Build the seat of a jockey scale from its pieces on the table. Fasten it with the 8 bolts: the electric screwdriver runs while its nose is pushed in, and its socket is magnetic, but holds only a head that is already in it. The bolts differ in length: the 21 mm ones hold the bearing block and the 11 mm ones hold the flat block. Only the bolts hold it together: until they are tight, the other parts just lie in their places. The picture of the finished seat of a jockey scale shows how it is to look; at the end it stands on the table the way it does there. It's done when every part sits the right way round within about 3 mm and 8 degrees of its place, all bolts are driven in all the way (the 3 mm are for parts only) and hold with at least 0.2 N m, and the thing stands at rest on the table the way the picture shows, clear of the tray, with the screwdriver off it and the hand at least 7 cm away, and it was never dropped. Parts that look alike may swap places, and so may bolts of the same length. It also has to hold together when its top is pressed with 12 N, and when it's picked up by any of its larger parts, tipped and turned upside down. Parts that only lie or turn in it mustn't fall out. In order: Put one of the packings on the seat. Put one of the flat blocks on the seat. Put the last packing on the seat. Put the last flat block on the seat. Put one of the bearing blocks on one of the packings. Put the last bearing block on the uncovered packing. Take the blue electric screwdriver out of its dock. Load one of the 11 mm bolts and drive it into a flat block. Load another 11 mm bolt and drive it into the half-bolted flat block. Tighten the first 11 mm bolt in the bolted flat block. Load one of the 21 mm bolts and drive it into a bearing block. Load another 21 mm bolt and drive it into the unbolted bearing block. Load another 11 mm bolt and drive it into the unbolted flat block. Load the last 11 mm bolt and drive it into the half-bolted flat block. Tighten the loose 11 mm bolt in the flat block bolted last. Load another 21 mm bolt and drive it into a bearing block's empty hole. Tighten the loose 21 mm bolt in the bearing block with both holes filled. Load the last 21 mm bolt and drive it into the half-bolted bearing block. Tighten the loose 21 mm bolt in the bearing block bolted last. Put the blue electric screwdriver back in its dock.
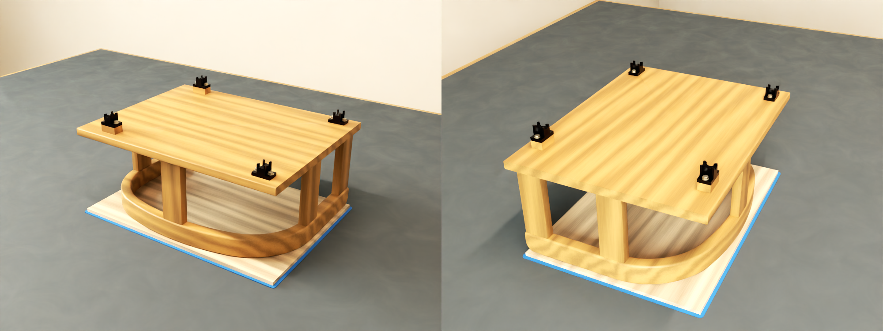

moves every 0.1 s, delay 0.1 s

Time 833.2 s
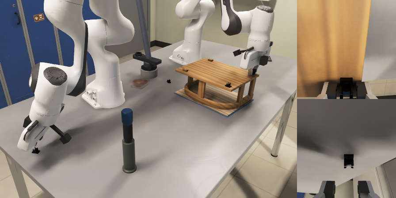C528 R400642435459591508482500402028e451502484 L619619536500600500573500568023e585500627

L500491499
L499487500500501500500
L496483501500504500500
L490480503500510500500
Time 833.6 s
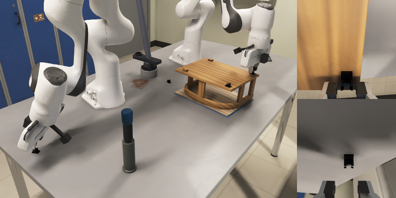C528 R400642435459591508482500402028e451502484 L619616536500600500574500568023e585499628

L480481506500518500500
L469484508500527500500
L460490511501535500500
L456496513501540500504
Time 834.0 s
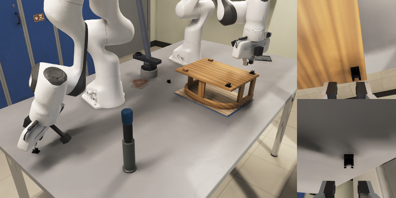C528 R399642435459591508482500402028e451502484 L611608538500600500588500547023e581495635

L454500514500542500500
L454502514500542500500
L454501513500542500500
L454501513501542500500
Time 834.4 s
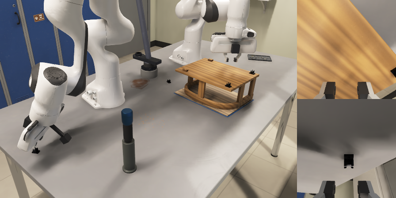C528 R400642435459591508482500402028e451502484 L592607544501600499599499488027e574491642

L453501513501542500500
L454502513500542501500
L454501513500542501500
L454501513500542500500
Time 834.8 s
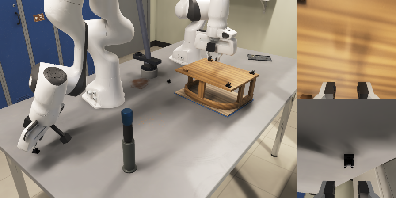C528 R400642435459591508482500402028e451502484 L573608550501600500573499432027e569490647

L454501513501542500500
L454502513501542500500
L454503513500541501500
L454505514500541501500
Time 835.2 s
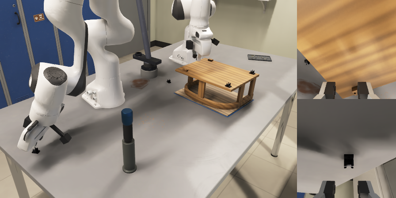C528 R400642435459591508482500402028e451502484 L553608556501600500518500402027e564489651

L455509513500541500500
L455514513500541500500
L455520513501540500500
L456523514501540500500
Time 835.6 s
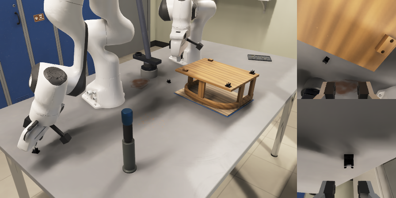C528 R400642435459591508482500402028e451502484 L534612561501600500458500409027e561489650

L458525513500539501500
L462526511500535501500
L469530509500528501500
L477533506500519501500
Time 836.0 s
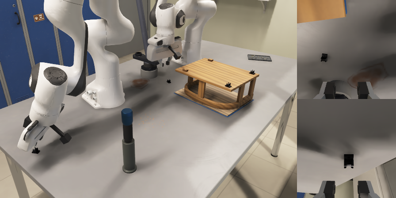C528 R400642435459591508482500402028e451502484 L517622567501600500416501446027e560492640

L488535503500510501500
L495535501499504501500
L500532500e492516474
L503528502
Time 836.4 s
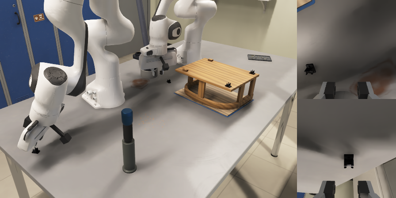C528 R400642435459591508482500402028e451502484 L510636569500600500407500464027e559499626

L506520505500498500500
L510514509500497500500
L513507512499496500500
L516503515
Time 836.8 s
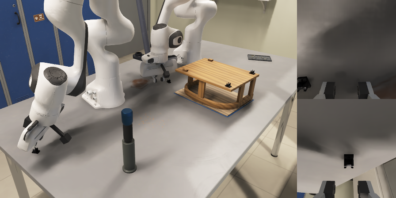C528 R400642435459591508482500402028e451502484 L512645571500600500407500463027e556503620

L516500516500497500500
L517501516500496500500
L517501517500496500500
L516500517500497500500
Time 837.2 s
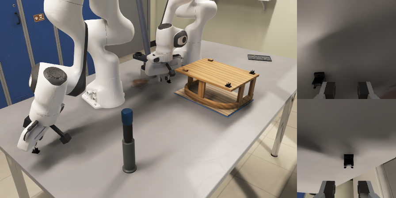C528 R399642435459591508482500402028e451502484 L519646578500600500409500458027e557501623

L515500515501498500500
L512501511501498500500
L508501508
L504500505500499499500
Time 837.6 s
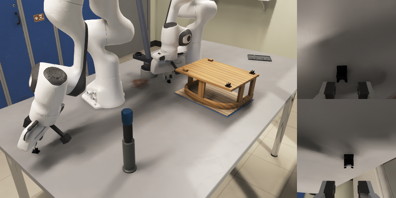C528 R400642435459591508482500402028e451502484 L525646584499600500411499455027e559499626

hold
hold
hold
hold
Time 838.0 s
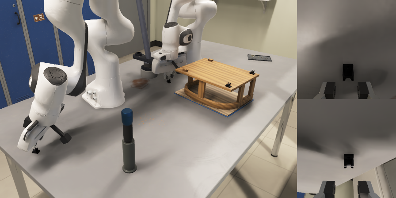C528 R400642435459591508482500402028e451502484 L526646585500600500411500454027e559499626

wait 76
L500501500
L500503499
L500507498
L500510498500499500500
L500512499
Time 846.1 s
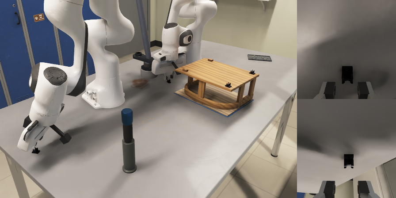C528 R400642435459591508482500402028e451502484 L526648584500600500411500454027e558500625

L500510499
L500507499
hold
hold
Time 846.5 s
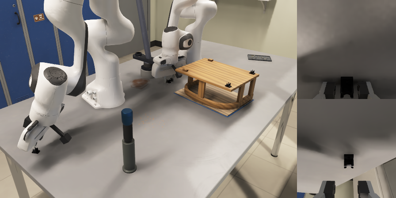C528 R400642435459591508482500402028e451502484 L526652584500600500412500453027e556503621

hold
L500500500500500500473
hold
hold
hold
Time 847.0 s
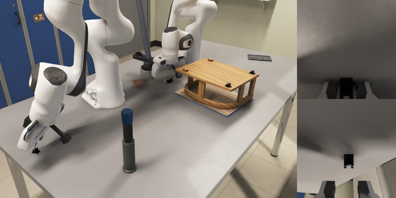C528 R400642435459591508482500402028e451502484 L526652584500600500412500453016e556503621

hold
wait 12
L500498500
L500494500
L499491498
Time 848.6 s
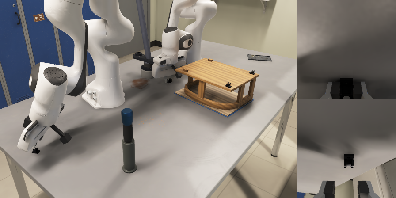C528 R400642435459591508482500402028e451502484 L526652584500600500412500453014e556503621

L496489496
L492489491500501500500
L487492487500503500500
L484495484500503500500
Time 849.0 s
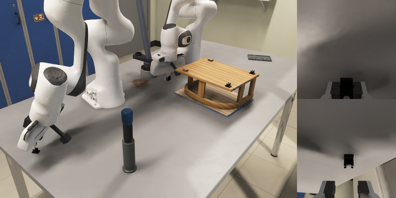C528 R400642435459591508482500402028e451502484 L524647581500600500411500454014e558500624

L482498482500503500500
L482499481500503501500
L482499482500504501500
L484497483499503500500
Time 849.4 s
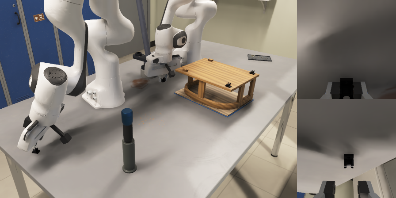C528 R400642435459591508482500402028e451502484 L516646574500600500409500459014e558502621

L486493485500503500500
L489486489
L494478493500501500500
L496471497
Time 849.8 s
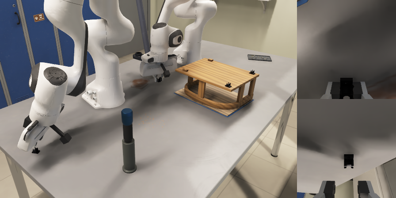C528 R400642435459591508482500402028e451502484 L511642569500600501407500462014e558503620

L499464498
L501461500
L504460500
L511464501500499500500
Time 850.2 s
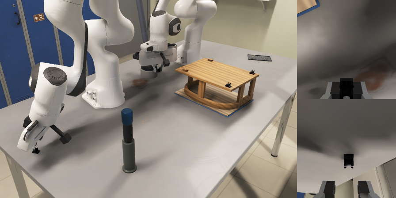C528 R399642435459591508482500402028e451502484 L511627568500600500407500462014e560496632

L521470502500497500500
L533478504501496500500
L543485505501494500500
L549490506501493500500
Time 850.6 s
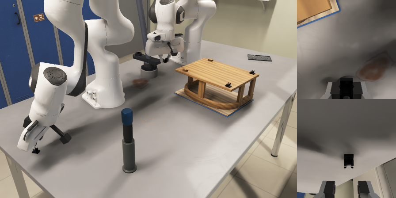C528 R400642435459591508482500402028e451502484 L521616569499600499409499459014e559490648

L551491507501493499500
L552491506500493499500
L552492503500492499500
L552493500501492499500
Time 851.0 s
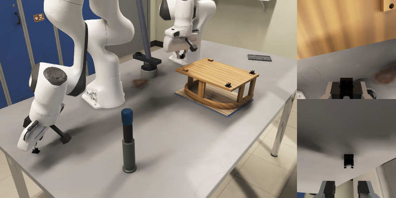C528 R400642435459591508482500402028e451502484 L542612571499600499414499450014e559488660

L553495497501492499500
L552497499500492500500
L550498505500491500500
L545498511500492499500
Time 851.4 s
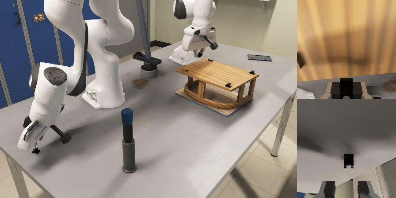C528 R400642435459591508482500402028e451502484 L564610571499600500420499440014e561488664

L537500517500494499500e504500513
L527502519500495499500
L517502516
L509501511501498499500
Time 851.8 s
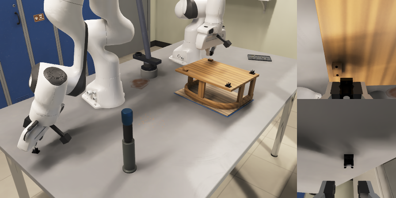C528 R400642435459591508482500402028e451502484 L578610577499600499426499433014e562487669

hold
hold
hold
hold
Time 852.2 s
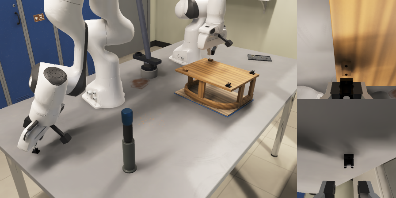C528 R400642435459591508482500402028e451502484 L579610579500600500426500432014e562488671

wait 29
L500501500
L500503500
L501505501
L501508501
L500510501500500501500
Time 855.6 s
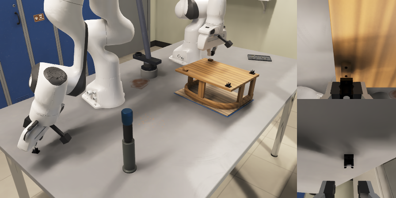C528 R400642435459591508482500402028e451502484 L579611579500600500426500432014e562487669

L500510500
L500507500
L500505500
hold
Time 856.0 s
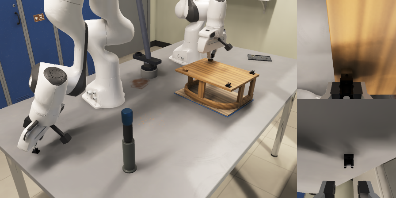C528 R400642435459591508482500402028e451502484 L579615580499600501426500432014e564487666

L500502500
L500502500
L500503500
L500502500
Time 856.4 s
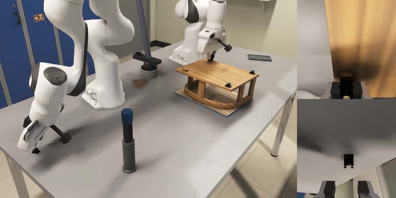C528 R400642435459591508482500402028e451502484 L579616580499600500426500432014e564487664

hold
L500501500
hold
hold
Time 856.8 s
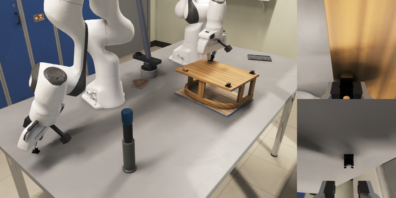C528 R400642435459591508482500402028e451502484 L579617579499600500426500432014e564487664

hold
hold
hold
hold
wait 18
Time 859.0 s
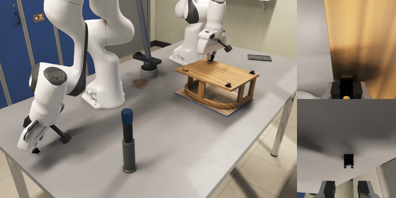C528 R400642435459591508482500402028e451502484 L579617579499600500426500432014e564487664

hold
hold
hold
hold
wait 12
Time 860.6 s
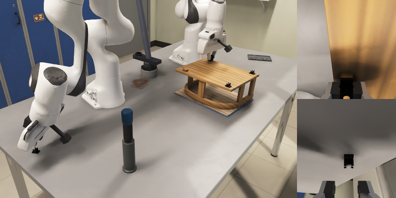C528 R400642435459591508482500402028e451502484 L579617579499600500426500432014e564487664

hold
hold
hold
hold
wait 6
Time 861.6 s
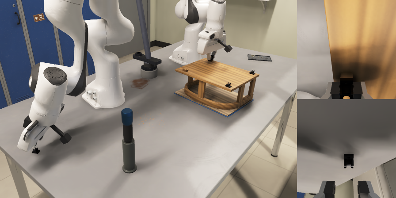C528 R400642435459591508482500402028e451502484 L579617579499600500426500432014e564487664

hold
hold
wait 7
L500501501501500500515
L500501501501500500509
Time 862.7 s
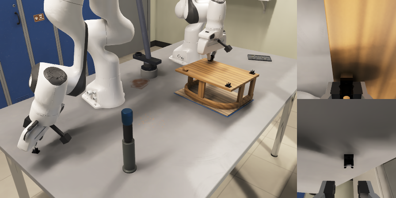C528 R400642435459591508482500402028e451502484 L579617579499600500426500432014e564487664

hold
hold
hold
R499502499 L500499499
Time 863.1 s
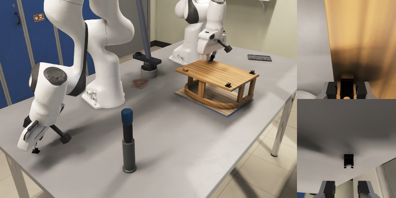C528 R400642435459591508482500402028e451502484 L579617580499600501426500432023e564487664

R498506499 L500498499
R496512499 L499494500
R495516499 L499491500
R494516500 L501487499500498500500
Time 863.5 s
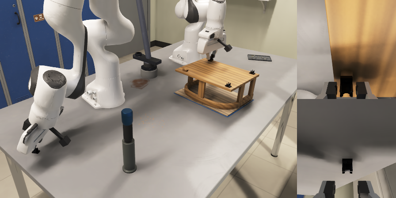C528 R398645435459591508482500402028e452504481 L579615580499600501426500432023e564487665

R494514500 L505483498500496500500
R496510500 L513482495500491500500
R498506500 L523485492500484500500
R498503500 L533491493500476500500
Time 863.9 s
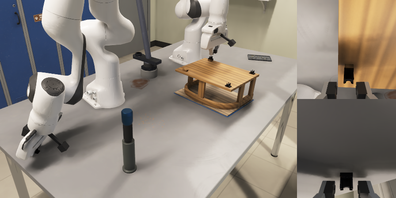C528 R396650435459591508482500402028e452509475 L583609578499600501433500426023e562487670

R499501500500500501472 L542498494500469500500
L547504500500465500500
R501500500500500500500 L548508507500463499485
L547509514500462499500
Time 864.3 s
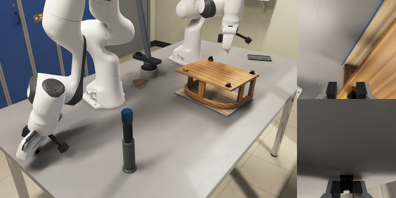C528 R396651435458590508482500402014e452510474 L600608577499600501474500404023e565487665

R500500500 L546510520500462499500
L544510524500462499500
L542510527500462499500
L541510529500462499500
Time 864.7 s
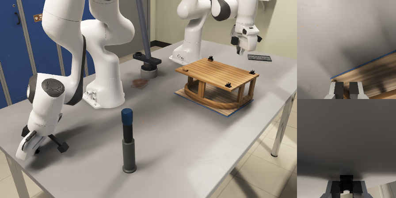C528 R396651435459591508482500402015e452510474 L620612585499600500530501405007e569487661

L539510531500462499500
L538510533501462499500
L537509534501462499500
L535510536500462499500
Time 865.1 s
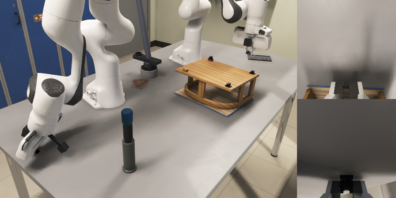C528 R396651435459591508482500402015e452510474 L636616598499600500577501436007e574488659

L532510538500462499500
L530510540500462500500
L528510542500462500500
L525510543501462499500
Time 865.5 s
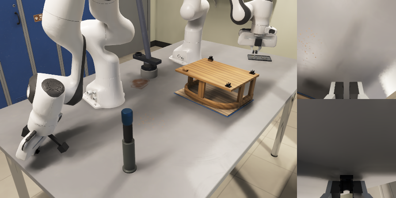C528 R396651435459591508482500402015e452510474 L650621614499600500599501487007e580488659

L522509545501462499500
L520509546500462499500
L518510547500462500500
L515511547501462500500
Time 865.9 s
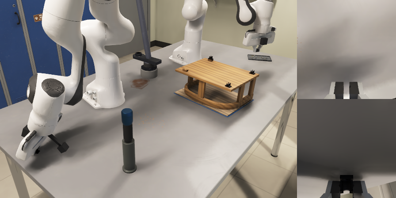C528 R396651435459591508482500402015e452510474 L659625633500600500590500543007e585489660

L514510548501463500500
L515510547500464499500
L519509546500465499500
L523509543501468500500
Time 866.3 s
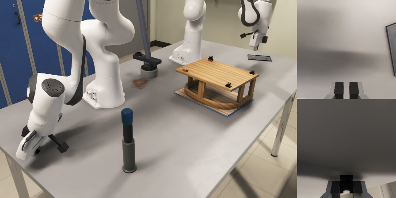C528 R396651435458591508482500402015e452510474 L666629653500600500554500584007e591491662

L528508540501471500500
L532507538500473500500
L534506538500475500500
L532505534501479499500
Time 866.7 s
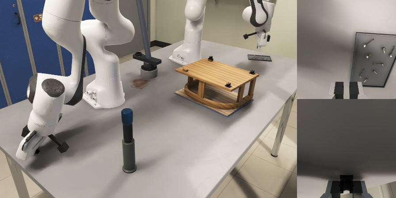C528 R396651435458591508482500402015e452510474 L679632670500600500514501599007e602494663

L528505529501482499500
L521503522500487499500
L513502514500492500500
L507501506500496500500
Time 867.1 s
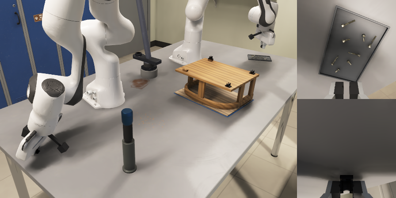C528 R396651435458591508482500402015e452510474 L689634682500600500490500599007e611499664

hold
hold
L500499500
hold
hold
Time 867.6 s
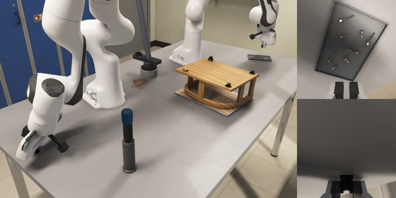C528 R396651435459591508482500402015e452510474 L690634683500600500487500599007e612500664

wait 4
R500499500
R500497500
R501493500
R506487503
R513481506500501500500
